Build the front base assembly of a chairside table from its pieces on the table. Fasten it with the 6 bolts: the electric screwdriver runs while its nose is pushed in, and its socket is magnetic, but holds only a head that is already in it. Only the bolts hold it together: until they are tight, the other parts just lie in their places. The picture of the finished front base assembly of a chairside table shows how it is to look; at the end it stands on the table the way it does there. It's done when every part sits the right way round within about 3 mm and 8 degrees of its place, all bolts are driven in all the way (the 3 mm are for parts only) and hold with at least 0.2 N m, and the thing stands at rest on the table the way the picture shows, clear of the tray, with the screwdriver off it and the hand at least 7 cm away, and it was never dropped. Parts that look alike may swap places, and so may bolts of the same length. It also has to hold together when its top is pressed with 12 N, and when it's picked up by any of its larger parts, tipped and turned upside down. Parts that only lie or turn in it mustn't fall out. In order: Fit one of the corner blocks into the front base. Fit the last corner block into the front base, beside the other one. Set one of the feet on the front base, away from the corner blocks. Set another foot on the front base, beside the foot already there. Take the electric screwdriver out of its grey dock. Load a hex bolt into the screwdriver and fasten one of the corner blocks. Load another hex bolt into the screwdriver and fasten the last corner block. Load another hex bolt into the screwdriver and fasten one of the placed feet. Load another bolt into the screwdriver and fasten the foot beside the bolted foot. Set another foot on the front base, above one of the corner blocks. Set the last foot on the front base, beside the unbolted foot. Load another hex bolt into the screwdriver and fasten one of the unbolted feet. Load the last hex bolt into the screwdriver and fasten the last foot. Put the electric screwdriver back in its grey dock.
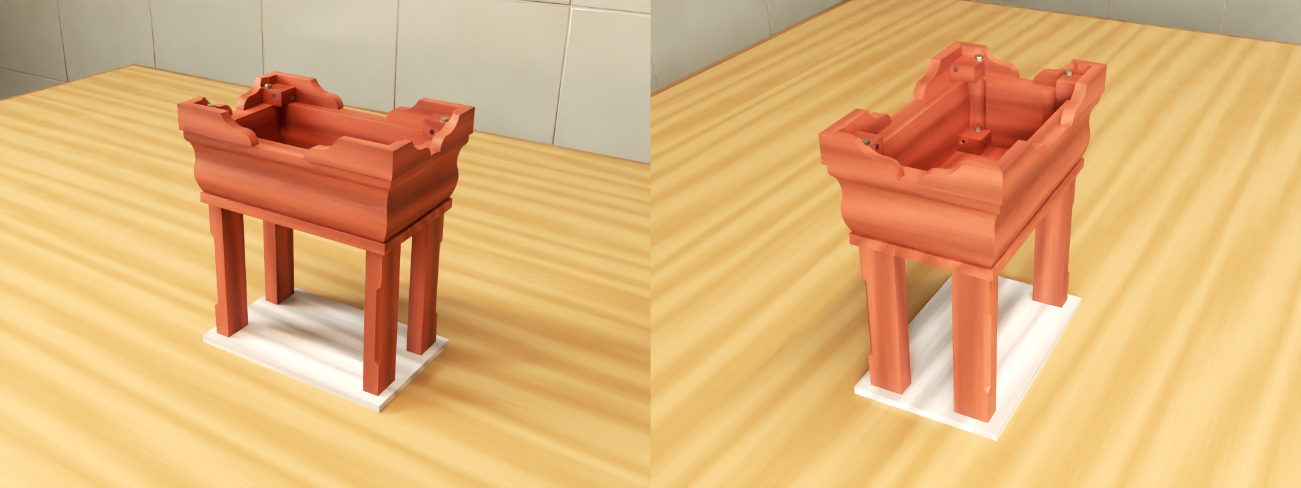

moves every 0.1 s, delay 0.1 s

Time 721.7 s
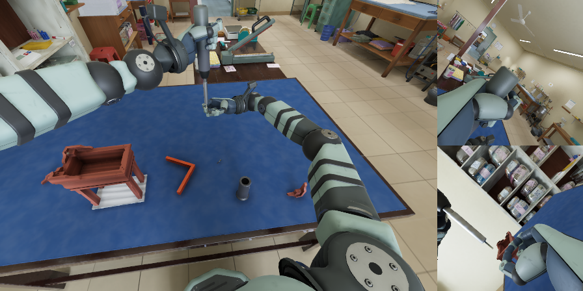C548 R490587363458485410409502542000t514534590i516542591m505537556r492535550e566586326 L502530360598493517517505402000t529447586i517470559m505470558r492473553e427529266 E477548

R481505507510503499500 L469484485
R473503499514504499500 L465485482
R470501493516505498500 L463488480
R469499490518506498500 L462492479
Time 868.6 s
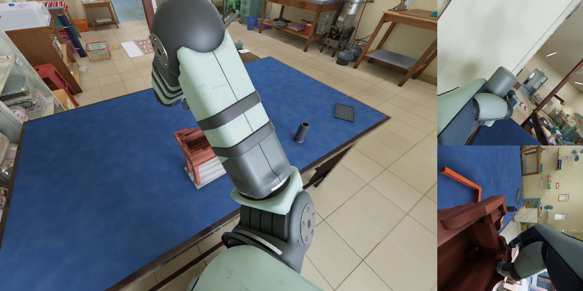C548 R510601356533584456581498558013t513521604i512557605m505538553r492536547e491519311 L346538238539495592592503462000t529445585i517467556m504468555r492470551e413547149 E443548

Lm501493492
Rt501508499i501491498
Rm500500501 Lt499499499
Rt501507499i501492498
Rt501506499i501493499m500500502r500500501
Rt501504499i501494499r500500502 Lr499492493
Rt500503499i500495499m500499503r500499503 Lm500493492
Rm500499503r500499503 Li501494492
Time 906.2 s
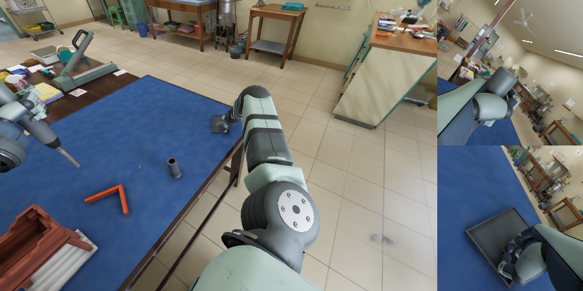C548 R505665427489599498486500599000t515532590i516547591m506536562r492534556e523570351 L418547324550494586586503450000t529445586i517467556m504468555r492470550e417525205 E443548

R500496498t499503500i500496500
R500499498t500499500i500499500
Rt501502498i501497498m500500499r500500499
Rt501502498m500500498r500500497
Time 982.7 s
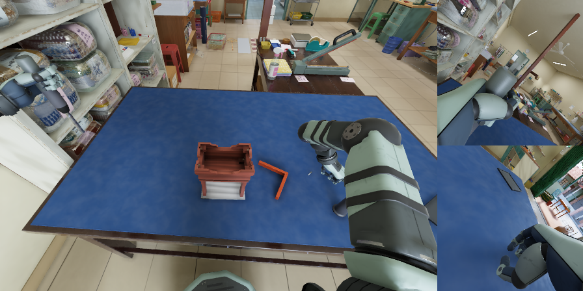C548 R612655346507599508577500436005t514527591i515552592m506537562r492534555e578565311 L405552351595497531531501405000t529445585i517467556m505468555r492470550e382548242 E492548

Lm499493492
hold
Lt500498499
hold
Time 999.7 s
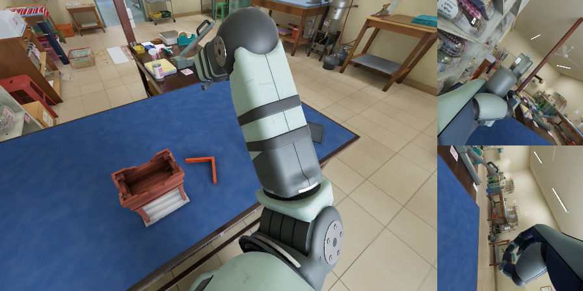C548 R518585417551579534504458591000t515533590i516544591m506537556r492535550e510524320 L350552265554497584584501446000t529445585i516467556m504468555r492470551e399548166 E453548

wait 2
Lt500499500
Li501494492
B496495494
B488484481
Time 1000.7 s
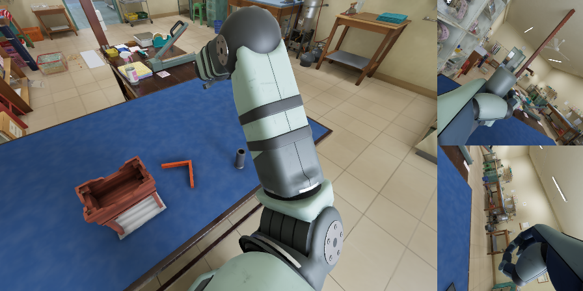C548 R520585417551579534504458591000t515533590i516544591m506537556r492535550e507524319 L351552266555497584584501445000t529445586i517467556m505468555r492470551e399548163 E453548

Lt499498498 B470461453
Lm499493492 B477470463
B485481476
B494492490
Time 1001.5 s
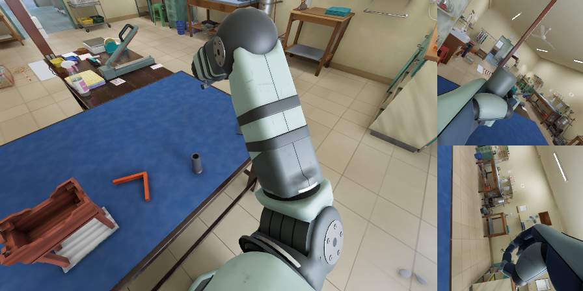C548 R518585417552579534504458591000t515533590i516544591m506537556r492535550e511524320 L350552265554497584584501446000t529445585i517467556m504468555r492470551e400548166 E453548

Ri501497499 Lt500499500
hold
hold
hold
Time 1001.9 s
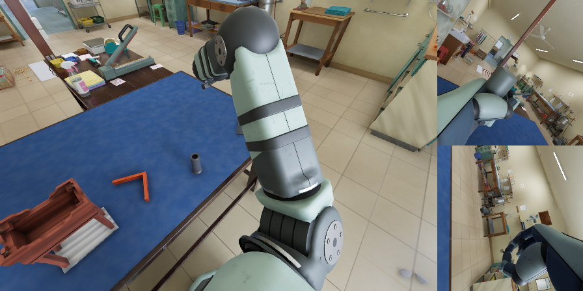C548 R518585417551579534504458591000t515533590i516544592m506537556r492535550e510524320 L350551265554497584584501446000t529445586i517467556m505468555r492470551e399548166 E453548

Lt499499499
hold
Ri500498498
hold
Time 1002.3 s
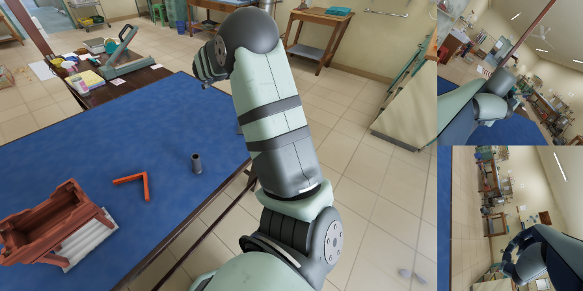C548 R519585417551579534504458591000t515533590i517544592m506537556r492535550e510524320 L350552265554497584584501446000t529445586i517467556m505468555r492470551e399548166 E453548

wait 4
Lm499493492
hold
Li501494493
Lr499492494
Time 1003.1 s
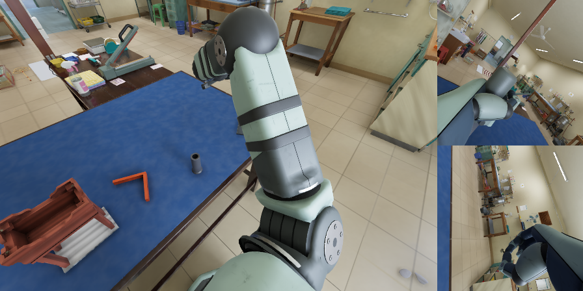C548 R518585417551579534504458591000t515533590i516544591m506537556r492535550e510524320 L350552265554497584584501446000t529445585i517467556m504468555r492470551e399548166 E453548

Lt500498499
hold
Lm501493492
hold
hold
hold
Lt499499499
hold
hold
Li501494492
hold
Lr500491494
hold
hold
hold
Lm499493493
Lt499499500
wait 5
Lm501493492
hold
hold
Lr499492494
Lt500498499
hold
Li500494492
Lt499498498
hold
hold
Ri500498499
Li501494492m499493492
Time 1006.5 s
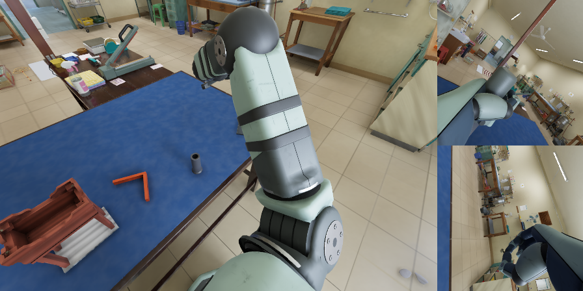C548 R518585417551579534504458591000t515533590i516544591m506537556r492535550e510524320 L350552265554497584584501446000t529445585i517467556m505468555r492470551e399548166 E453548

L505498501
Ri501497499 L509498504
L514497509t499499500
L520496513
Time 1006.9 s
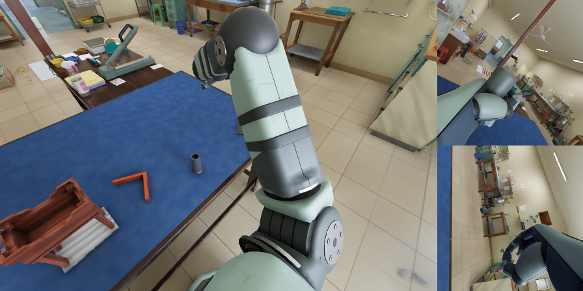C548 R519585417551579534504458591000t515533590i516544592m506537556r492535550e510524320 L352552266554497584584501446000t529445585i517467556m504468555r492470550e400548166 E453548

L526495518500501501500
L532495523m501493492
L536495527499501500500
L539494530499502500500
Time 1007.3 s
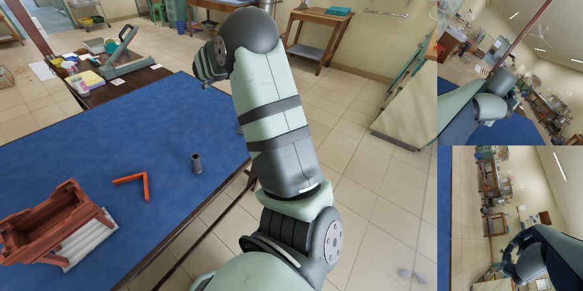C548 R518585417551579534504458591000t515533590i517544592m506537556r492535550e510524320 L362550274555497583583502445000t529445586i517467556m504468555r492470550e401544167 E453548

L540495532
L541495532500502501500t500499499
Rt501503499 L542493532500502501500
L542493532499502500500
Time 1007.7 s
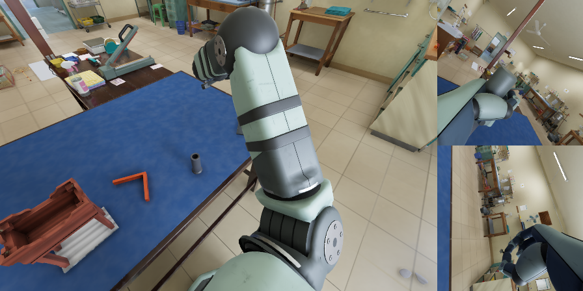C548 R518585417551579534504458591000t515533590i517544592m506537556r492535550e510524320 L378549288557497582582502443000t529445586i517467556m505468555r492470551e402537173 E453548

L541494532499502500500i501494492
Ri500497498 L540495531500502501500
L539496530500502501500
L538496530500502500500
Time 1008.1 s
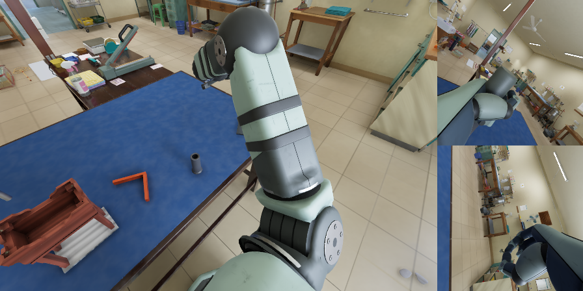C548 R518585417551579534504458591000t515533591i516544592m506537556r492535550e510524320 L396547303560498580580502440000t529445585i517467556m505468555r492470550e404530185 E453548

L538497530
L539497530500502500500m499493492
L540497530r499491494
L539498530499501501500
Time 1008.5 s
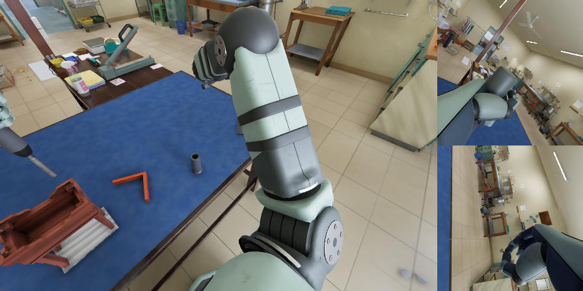C548 R518585417551579534504458591000t515533591i516544592m506537556r492535550e510524320 L413546317563497578578501438000t529445585i517467556m505468555r492470550e408525199 E453548

L537499529499501501500
L535500527500501500500
L528501522500501500500
L521503515
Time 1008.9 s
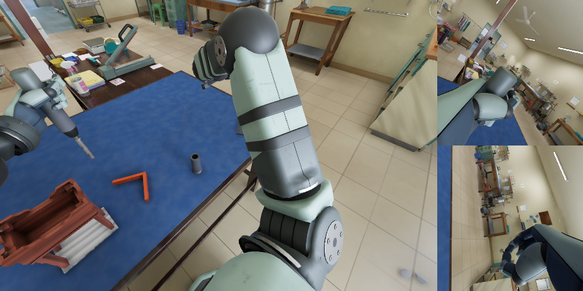C548 R518585417551579534504458591000t515533591i516544592m506537556r492535550e510524319 L429546331564498577577501436000t529445585i517467556m504468555r492470550e414522213 E453548

L512502508m501493492
L505500501t499499499
hold
hold
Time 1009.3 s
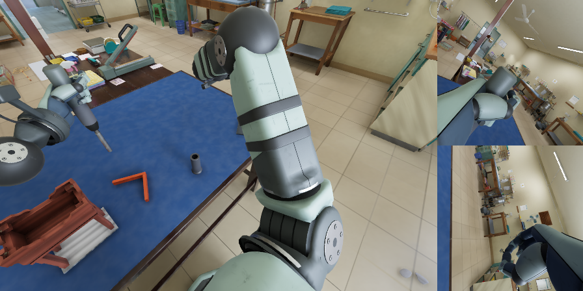C548 R518585417551579534504458591000t515533591i516544592m506537556r492535550e509524319 L435547336564498577577501436000t529445585i517467556m505468555r492470550e417522219 E453548

hold
Rt500502499
hold
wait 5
Lt500499500
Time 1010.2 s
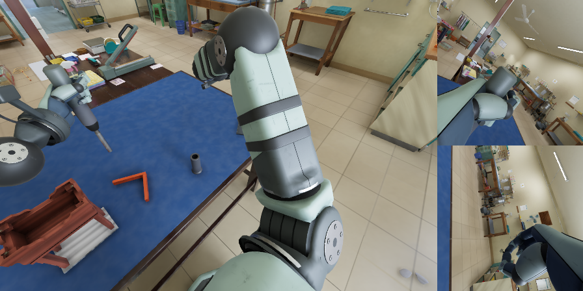C548 R518585417551579534504458591000t515533591i516544592m506537556r492535550e510524319 L435547336564498577577501436000t529445586i517467556m504468555r492470550e417522219 E453548

hold
Lm499493492
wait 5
Lm501493492
hold
R496498499
R490496501
R482495501498497500500
R475495499495494500500 Lt499498499
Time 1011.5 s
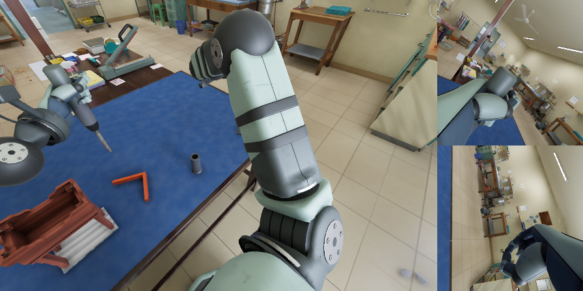C548 R515585417551579534503459591000t515533591i516544592m506537556r492535550e508524319 L435547336564498577577501436000t529445586i517467556m505468555r492470550e417522219 E453548

R470496494490490501500
R468497490486486502500
R468498488483483503500
R469500488482481504500
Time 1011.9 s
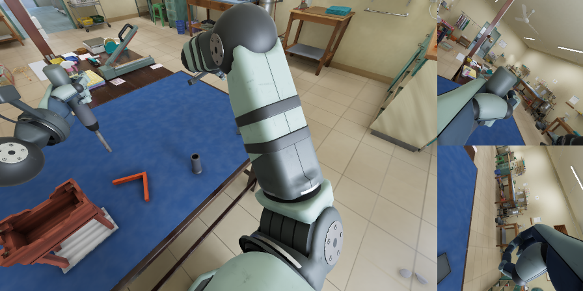C548 R502584415544585528487475596000t515533591i516544592m506537556r492535550e508522317 L435547336564498577577501436000t529445586i517467556m505468555r492470550e417522219 E453548

R471501488481481506500
R473503487480482507500 L500499499
R474504485481483508500
R474503484481483509500 Lt499499498i502494491
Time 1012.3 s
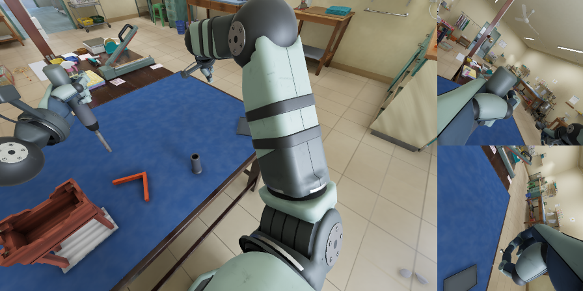C548 R488586409531594512461501592000t515533591i516544592m506537556r492535550e514521318 L435547336564498577577501436000t529445586i517467556m505468555r492470550e417522219 E453548

R475503484480484510500 Lm499493492
R476505485480485511500 Lr500491495
R477506485480486513500 Li501494492
R477506484480487514500
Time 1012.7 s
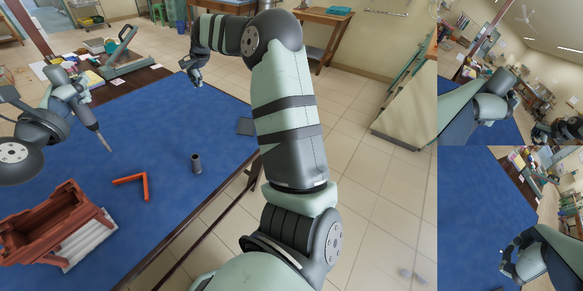C548 R477588402516598488439519577000t515533591i516543592m506537556r492535550e519525324 L435547336564498577577501436000t529445585i518468556m504468555r492470551e417522219 E453548

R478507483481489515500 Lt500499500m500493492
R478508482481491516500
R478508481480493517500 Li500494492r499491494
R478509481480494518500
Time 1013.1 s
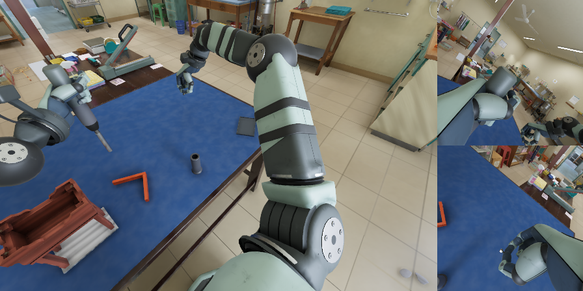C548 R466591394498592460423524559000t515533591i516543592m506537556r492535550e524535334 L435547336564498577577501436000t529445585i517467556m504468555r492470551e417522219 E453548

R478510481481496519500
R478511479481499520500 Lt499498500m501493492
R479512477482501520500
R480512475482503521500
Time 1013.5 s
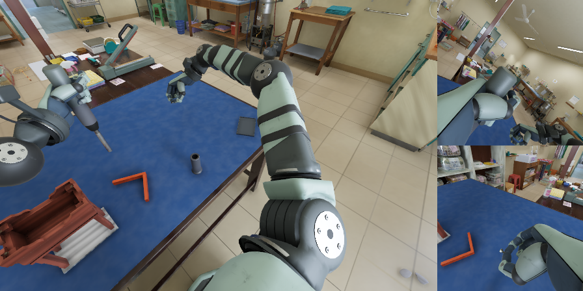C548 R456596385477572435414516549000t515533591i516543592m506537556r492535550e528549341 L435547336564498577577501436000t529445586i517467556m505468555r492470551e417522219 E453548

R480512474483506521500
R481513473483508520500
R480514472484510520500
R479515472485513519500 Lt499498498r499492494
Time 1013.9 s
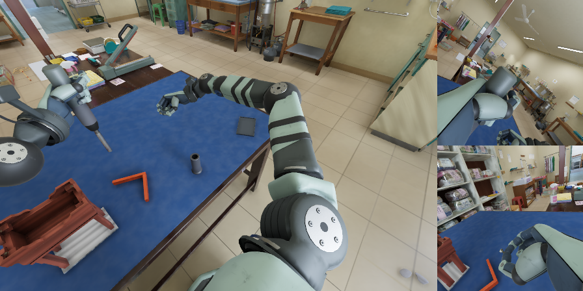C548 R446601374452542423416503554000t515533591i516543592m506537556r492535550e539564345 L435547336564498577577501436000t529445586i517467556m505468555r492470551e417522219 E453548

R480515471486515518500t501502498 Li501494492
R481514469487516518500 Lm500493492
R481515468488518517500t501503499
R480516466488520515500
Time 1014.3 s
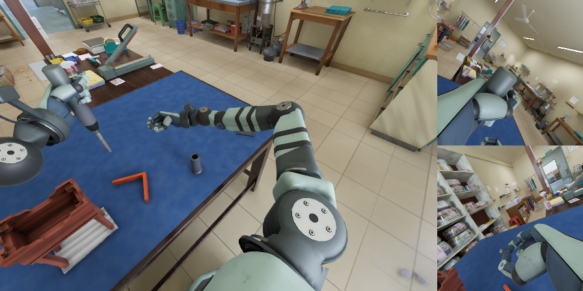C548 R436607362428511432431495572000t515533590i516543591m506537556r492535550e546578345 L435547336564498577577501436000t529445585i517467556m505468555r492470551e417522219 E453548

R480516463489521514500
R481517461490522513500
R483518458491523511500e468544493 Lm499493493
R485518455492522509500
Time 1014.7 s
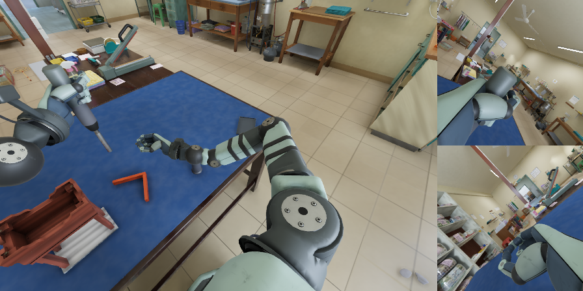C548 R427613347410485458458497591000t515534591i516543591m506537556r492535550e541591345 L435547336564498577577501436000t529445585i517467556m505468555r492470551e417522219 E453548

R490519455493518507500
R494518458495513504500t499502499i500498499e467548477
R498514468498508502500e483539478
R501508478e495526483
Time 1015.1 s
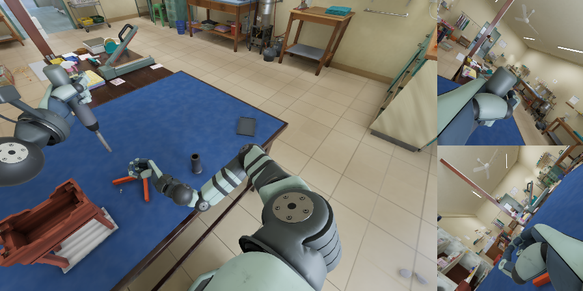C548 R424621329405475483481504598000t515534590i516542591m506537556r492535550e526611337 L435547336564498577577501436000t529445585i517467556m504468556r492470551e417522219 E453548

R502503488
R501501495 Li501494493m501493492
hold
hold
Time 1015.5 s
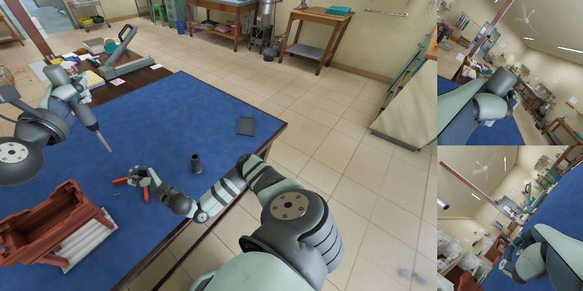C548 R424623326405474484482504598000t515534590i516542591m506537556r492535550e525619333 L435547336564498577577501436000t529445585i517467556m505468556r492470551e417522219 E453548

Lt500499499
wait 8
Li501494492
hold
hold
Lm499493492
hold
hold
hold
hold
hold
Lm501493492
Lt499499500
hold
hold
hold
Li500494492
Lt499499499
hold
Lr500491493
hold
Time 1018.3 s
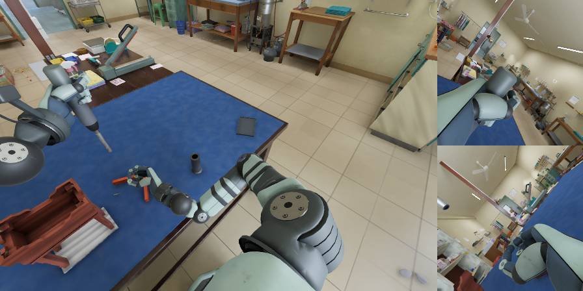C548 R424623326405474484482504598000t515534590i516542591m506537556r492535550e525618333 L435547336564498577577501436000t529445586i517467556m505468555r492470551e417522219 E453548

Li501494492
hold
Lr499491494
Lm499493492
hold
hold
hold
hold
Lt500498499
Lm501493492
hold
Li501494492
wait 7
Lr499491495
hold
hold
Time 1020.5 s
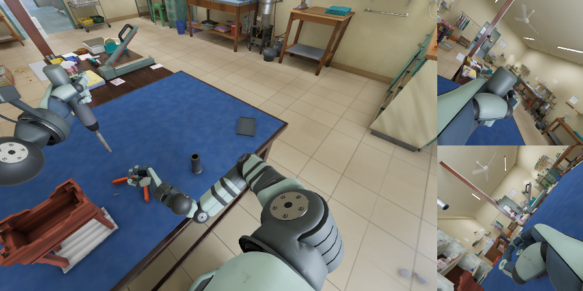C548 R424623326405474484482504598000t515534590i516542591m506537556r492535550e525618333 L435547336564498577577501436000t529445586i517467556m505468555r492470550e417522219 E453548

Lt499499499
Lm499493492
hold
hold
hold
Lr499492494
hold
Lm501493492
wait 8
Lm500493493
hold
hold
Lr500491494
hold
hold
Li502494493
hold
Lr499492493
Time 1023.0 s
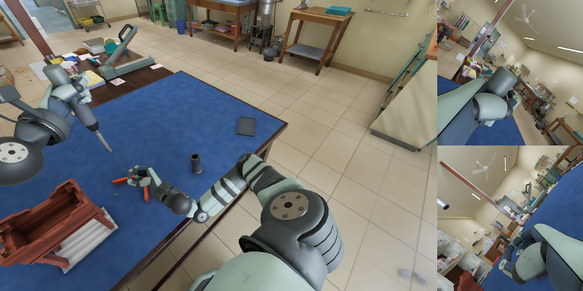C548 R424623326405474484482504598000t515534590i516542591m506537556r492535550e525618333 L435547336564498577577501436000t529445585i517467556m505467556r492470551e417522219 E453548

hold
hold
hold
Li500494493
Lt500499499r499491494
hold
Lm499493492
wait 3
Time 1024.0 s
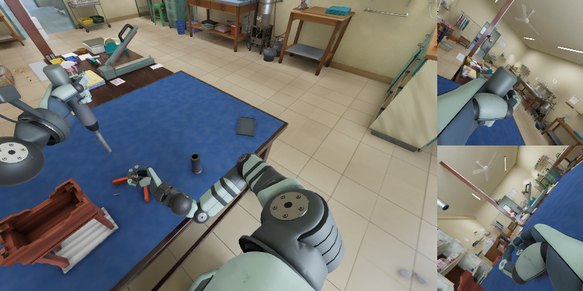C548 R424623326405474484482504598000t515534590i516542591m506537556r492535550e525618333 L435547336564498577577501436000t529445586i517467556m505468555r492470550e417522219 E453548

hold
Lt499499500m501493492
hold
hold
Li501494492
hold
hold
hold
hold
hold
hold
Lt500498499m500493493
Lr500491495
hold
hold
Lr499491494
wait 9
Lt499499498
hold
hold
hold
Lt499499500r499492493
hold
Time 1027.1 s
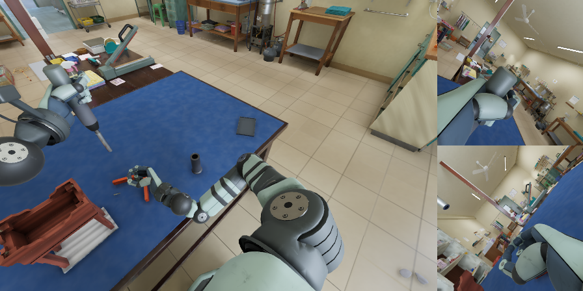C548 R424623326405474484482504598000t515534590i516542591m506537556r492535550e525618333 L435547336564498577577501436000t529445584i517467556m505467555r492470551e417522219 E453548

hold
Lm499493492
hold
hold
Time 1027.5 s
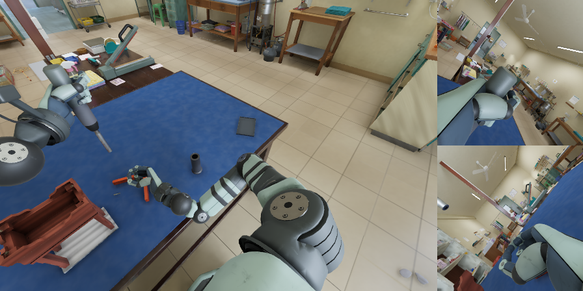C548 R424623326405474484482504598000t515534590i516542591m506537556r492535550e525618333 L435547336564498577577501436000t529445585i517467556m504467555r492470550e417522219 E453548

Li500494493m500493492r499491494
hold
Lt500498500
hold
Li501494493
Lm501493493
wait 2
Li501494493
Lr499491495
Lt499498498
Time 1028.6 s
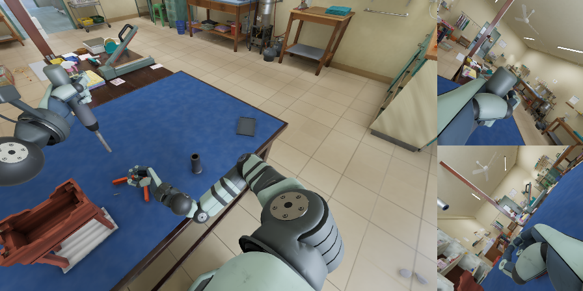C548 R424623326405474484482504598000t515534590i516542591m506537556r492535550e525618333 L435547336564498577577501436000t529445586i517467556m505468555r492470550e417522219 E453548

hold
hold
hold
Lr500491494
Lt499499499
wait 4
Lt500499499i502494493
hold
Lr499492493
hold
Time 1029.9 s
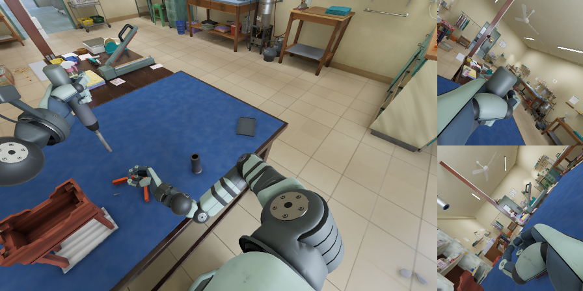C548 R424623326405474484482504598000t515534590i516542591m506537556r492535550e525618333 L435547336564498577577501436000t529445585i518467556m505467555r492470551e417522219 E453548

hold
Lm499493492
Lt499500500i500494492
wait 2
Lr499491494
Li501494493
Lt500499500m501493492
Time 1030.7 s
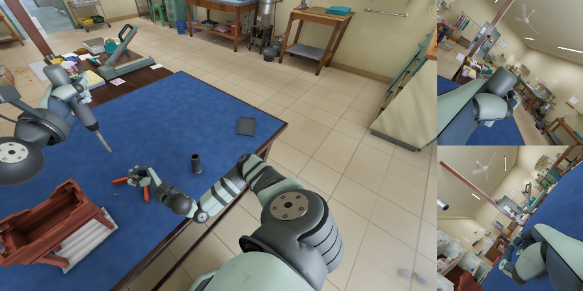C548 R424623326405474484482504598000t515534590i516542591m506537556r492535550e525618333 L435547336564498577577501436000t529446586i517467556m504468555r492470550e417522219 E453548

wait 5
Lt499498499
hold
Lm500493493r499491495
hold
hold
hold
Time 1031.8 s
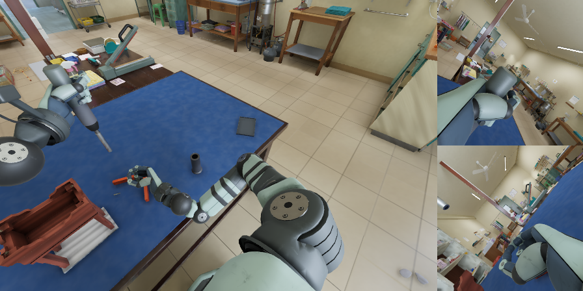C548 R424623326405474484482504598000t515534590i516542591m506537556r492535550e525618333 L435547336564498577577501436000t529445586i517467556m505467555r492470551e417522219 E453548

hold
Lr500491494
hold
hold
Lt500499498
hold
hold
hold
Lt499499500
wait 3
Lr499492493
hold
hold
Lt500499500i500494493
